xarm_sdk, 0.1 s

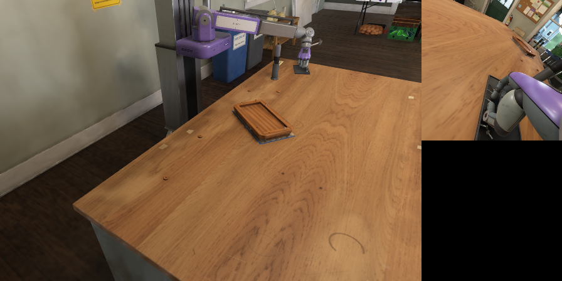R 628 352 5, 10 2 -99, 22 -98 0, 0, tips 18 36 104, 19 60 104, 6 36 87, -9 31 78, -18 32 70. Base. Camera 1133 -1475 698, -47 67 -58, 82 57 -2
arm.set_servo_cartesian([627.8, 351.8, 4.6, 179.8, -5.7, 12.8])
arm.set_gripper_position(0)
arm.move_thumb(17.6, 36.1, 103.9)
arm.move_index(19.0, 59.7, 104.4)
arm.move_middle(6.4, 36.4, 86.5)
arm.move_ring(-8.7, 31.0, 78.4)
arm.move_little(-18.2, 32.2, 70.4)
base.move(0.0, 0.0, 0.0)

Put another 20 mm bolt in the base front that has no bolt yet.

arm.set_servo_cartesian([628.1, 351.2, 4.6, 179.8, -5.7, 12.8])
arm.move_thumb(17.6, 36.4, 104.0)
arm.move_index(18.9, 59.5, 104.6)
arm.move_middle(6.3, 36.4, 87.3)
arm.move_ring(-8.7, 30.9, 78.0)
arm.move_little(-17.6, 32.5, 70.1)
